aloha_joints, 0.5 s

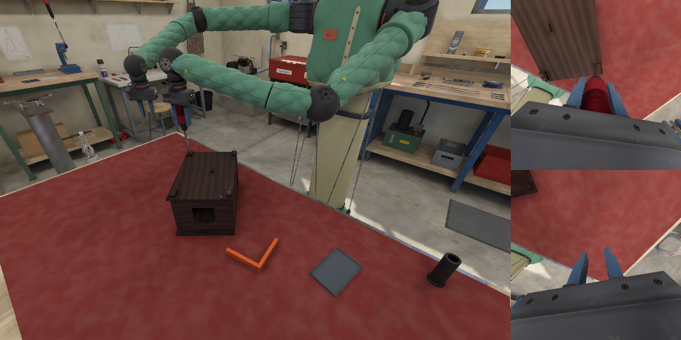R joints 90 65 -108 86 -89 72 -23, 801 -586 1042, 0 0 -100, 70 -71 0, 30. L joints 63 -7 -62 68 53 -105 84, 810 -287 1092, -1 -1 -100, 34 -94 0, 36. Torso joints 873. Base. Camera 1266 454 1434, -63 -53 -56, -65 76 1
[1.106, -0.122, -1.088, 1.193, 0.927, -1.830, 1.458, 0.33, 1.573, 1.134, -1.880, 1.509, -1.559, 1.258, -0.408, 0.27, 0.873, 0.000, 0.000, 0.000]

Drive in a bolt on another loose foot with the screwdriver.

[1.094, -0.128, -1.095, 1.195, 0.917, -1.823, 1.465, 0.00, 1.573, 1.133, -1.880, 1.509, -1.558, 1.258, -0.409, 0.27, 0.873, 0.000, 0.000, 0.000]
